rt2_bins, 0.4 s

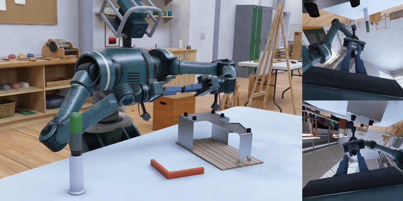R 392 -118 234, 34 94 0, -84 31 -44, 27. L 402 -69 236, -35 -94 -3, 84 -32 44, 16. Base. Camera 1180 -1194 465, -63 75 -20, 76 65 2

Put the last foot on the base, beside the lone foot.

0 128 128 128 128 128 128 193 128 123 128 124 133 127 230 128 128 128
